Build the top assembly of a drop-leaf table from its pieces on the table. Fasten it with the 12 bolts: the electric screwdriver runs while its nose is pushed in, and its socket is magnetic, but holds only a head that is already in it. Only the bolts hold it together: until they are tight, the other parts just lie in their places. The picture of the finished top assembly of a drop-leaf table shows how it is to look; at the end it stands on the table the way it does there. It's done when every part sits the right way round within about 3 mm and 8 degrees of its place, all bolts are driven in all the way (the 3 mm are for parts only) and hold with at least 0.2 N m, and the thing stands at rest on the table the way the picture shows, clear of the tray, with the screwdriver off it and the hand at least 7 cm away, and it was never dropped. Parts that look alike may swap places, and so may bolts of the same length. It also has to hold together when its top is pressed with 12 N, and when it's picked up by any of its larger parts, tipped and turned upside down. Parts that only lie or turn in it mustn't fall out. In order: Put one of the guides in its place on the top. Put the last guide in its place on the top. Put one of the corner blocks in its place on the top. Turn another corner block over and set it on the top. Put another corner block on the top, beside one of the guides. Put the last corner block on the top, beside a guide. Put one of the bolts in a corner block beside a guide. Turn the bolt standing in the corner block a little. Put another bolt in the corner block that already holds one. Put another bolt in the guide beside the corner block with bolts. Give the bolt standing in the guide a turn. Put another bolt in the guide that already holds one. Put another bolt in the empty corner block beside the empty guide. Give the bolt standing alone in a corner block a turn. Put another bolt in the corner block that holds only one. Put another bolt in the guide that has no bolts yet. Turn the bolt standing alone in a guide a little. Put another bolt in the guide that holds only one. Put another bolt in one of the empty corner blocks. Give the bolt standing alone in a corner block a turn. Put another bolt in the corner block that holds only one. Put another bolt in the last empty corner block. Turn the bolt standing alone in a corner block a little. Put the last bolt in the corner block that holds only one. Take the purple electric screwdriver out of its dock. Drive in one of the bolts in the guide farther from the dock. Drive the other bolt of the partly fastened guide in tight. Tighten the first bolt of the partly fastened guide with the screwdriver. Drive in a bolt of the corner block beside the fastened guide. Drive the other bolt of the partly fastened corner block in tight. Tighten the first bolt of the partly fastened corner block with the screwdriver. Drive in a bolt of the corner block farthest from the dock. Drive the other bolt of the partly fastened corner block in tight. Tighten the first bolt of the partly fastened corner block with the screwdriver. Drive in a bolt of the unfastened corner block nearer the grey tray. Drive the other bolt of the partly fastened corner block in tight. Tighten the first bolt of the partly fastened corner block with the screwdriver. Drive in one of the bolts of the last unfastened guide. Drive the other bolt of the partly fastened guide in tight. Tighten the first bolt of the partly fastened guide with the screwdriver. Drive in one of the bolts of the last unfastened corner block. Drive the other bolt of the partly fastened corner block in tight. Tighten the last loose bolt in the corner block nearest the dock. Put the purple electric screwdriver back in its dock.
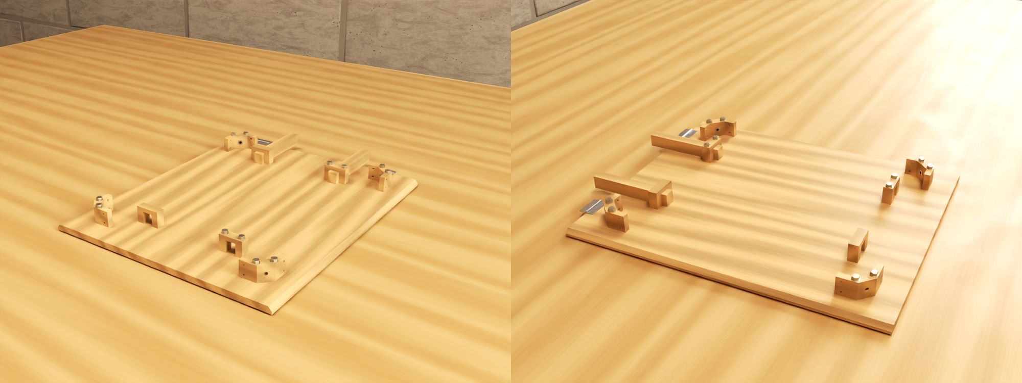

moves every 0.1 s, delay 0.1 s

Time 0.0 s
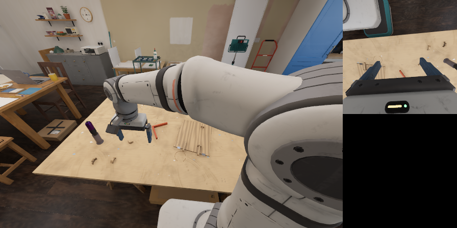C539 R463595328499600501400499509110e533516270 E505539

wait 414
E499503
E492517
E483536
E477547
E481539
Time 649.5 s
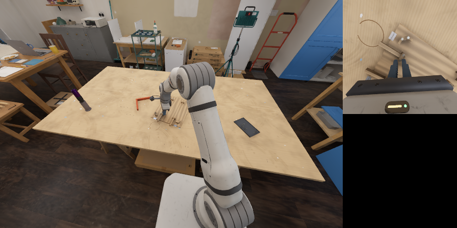C547 R486660400491600501477497597010e518545330 E510548

hold
hold
hold
hold
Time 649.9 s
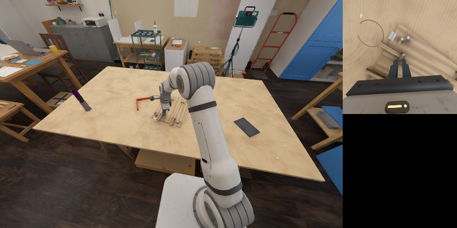C547 R486660400491600501477497597010e518545330 E510548

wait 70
R501498500500500500504
R504492499500500499500
R511487497500500498500
R528489494501500496500
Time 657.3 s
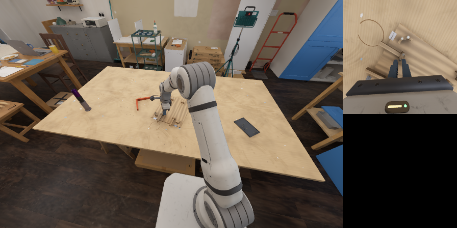C547 R487659400491600501477497597012e518545330 E510548

R544494491502499494497
R553498489502499492500
R555498488502500491500
R556498489502500491500
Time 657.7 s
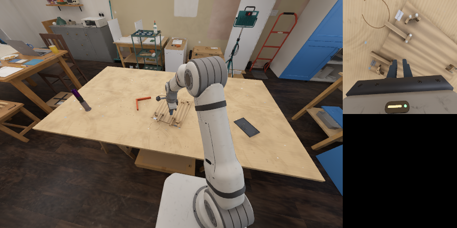C547 R499656397497600503476496597014e524539326 E510548

R557499489502500491500
R556499488502499491500
R555498487502499491500
R555498487502500491500
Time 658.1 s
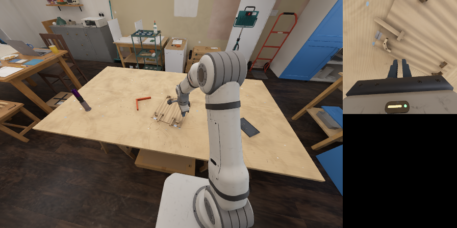C547 R525655392510599506475497597011e532534322 E510548

R556498488502500491500
R556499488502500491500
R557498488502499491500
R556499488502500490500
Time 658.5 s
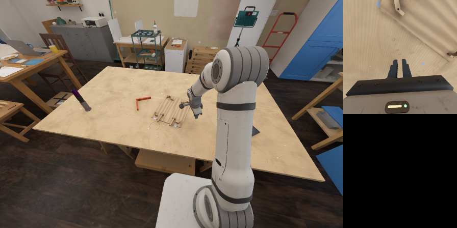C547 R547655387522597509474497596011e540531318 E510548

R556498489502500490500
R556498488502500491500
R557498488502499491500
R556499488502499491500
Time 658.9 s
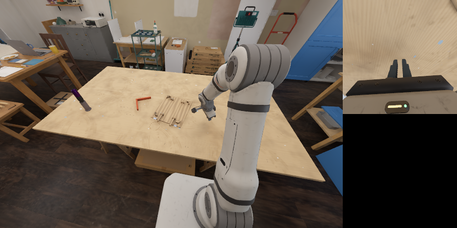C547 R570654382534593512473497596011e547529315 E510548

R555498489502500491500
R556498488502500491500
R557497488503500490500
R556497488503500490500
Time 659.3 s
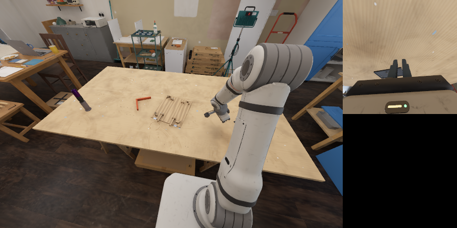C547 R593654377544588515472498596011e555528313 E510548

R555497488502500491500
R555498488502500491500
R553499488502500491500
R545504490502500492500
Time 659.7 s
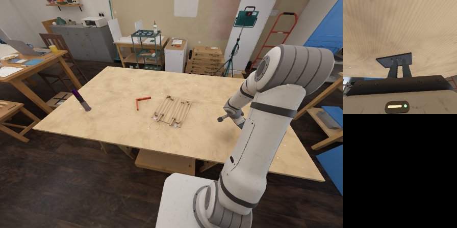C547 R615653372555582518471498596011e564529312 E510548

R535508493501500494500
R522513496
R511515498500500498500
R503510499
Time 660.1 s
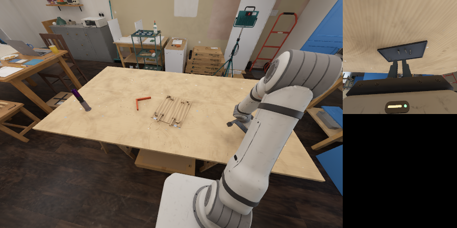C547 R629655369561577519471499596011e571532314 E510548

hold
R500499500
hold
hold
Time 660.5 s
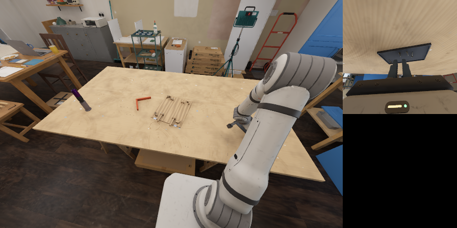C547 R631659369562576519471500596011e573534315 E510548

hold
hold
R500500500
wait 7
R500502500501499500500
R500506500501497500500
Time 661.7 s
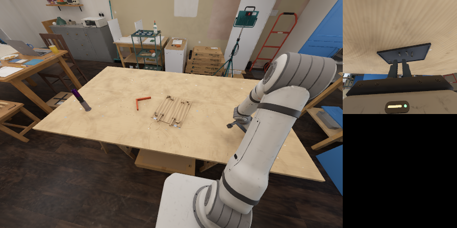C547 R631659369562576519471500596011e573534315 E510548

R500510500500495500500
R499511500500495500500
R499511500
R499509500500499500500
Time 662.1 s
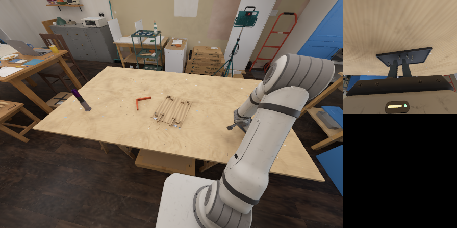C547 R631662369561576523466499594011e574535317 E510548

R500507500
hold
hold
hold
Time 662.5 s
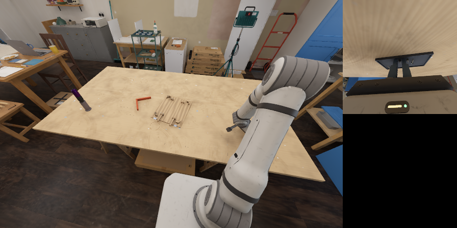C547 R631665369561576523465499594011e575537318 E510548

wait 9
R500502500500500500488
hold
hold
hold
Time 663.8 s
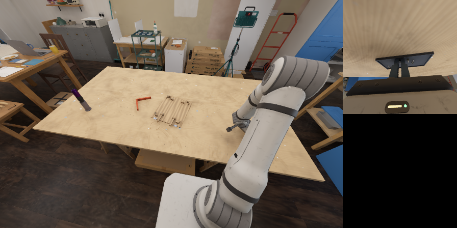C547 R631665369561576523465499594006e575537318 E510548

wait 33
R500501500
R499493500499500501500
R496485500498499501500
R483482503493498503500
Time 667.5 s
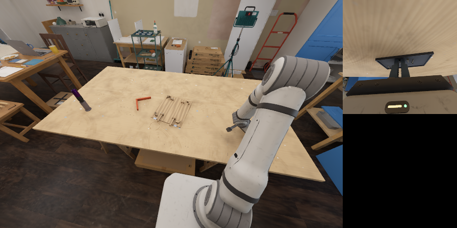C547 R631664368561576523465499594006e575536317 E510548

R469487505488496505500
R460493507485494507500
R457497506484493507500
R456498506483492508500
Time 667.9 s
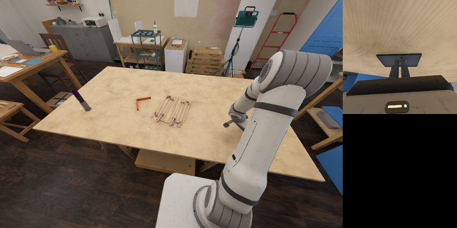C547 R620658370555582515460510591006e568532315 E510548

R455498507483492509500
R455497507484492509500
R455497507484493509500
R455498506484492510500
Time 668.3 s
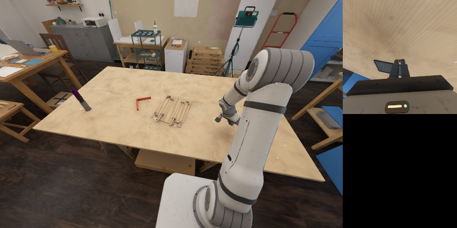C547 R604657373546589503450523583006e560532317 E510548

R455498506485492511500
R456497506485492511500
R456497506485492511500
R456497506486492511500
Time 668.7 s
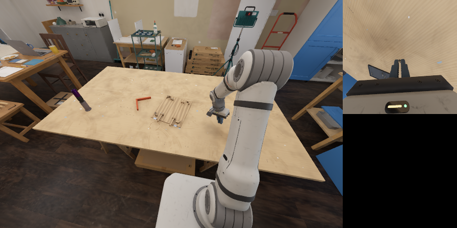C547 R584656376532594486436533569006e554534322 E510548

R456497506486492512500
R456497506486492512500
R456497506486492513500
R456497506487492513500
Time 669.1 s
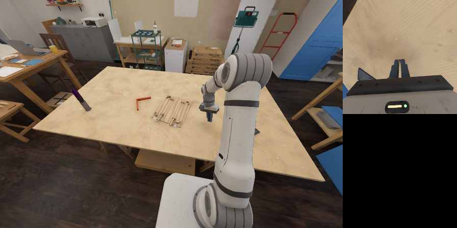C547 R566654378520593470423534554006e549538327 E510548

R455496506488493513500
R456496506488493513500
R456496507488493514500
R456496506488493514500
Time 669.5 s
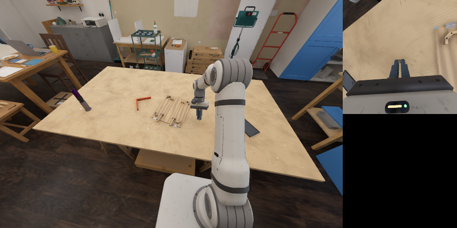C547 R547653381507589456412527540006e543544334 E510548

R455496506489493515500
R455495505489493515500
R456495506490493515500
R459498506490494515500
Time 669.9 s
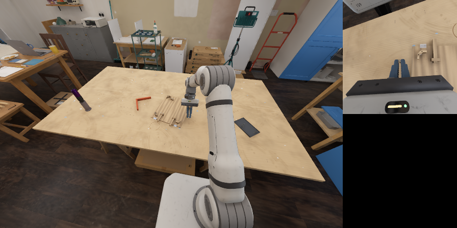C547 R529651383495582442405513527006e538552341 E510548

R463501506491495514500
R474508505494497510500
R485512503497499505500
R494510501499500502500
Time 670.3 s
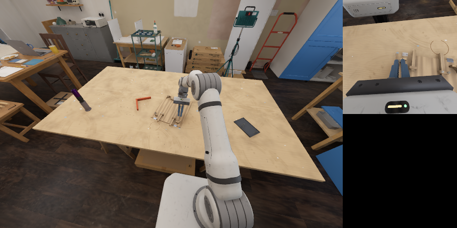C547 R515650386487573433402499519006e533562347 E510548

hold
hold
hold
hold
hold
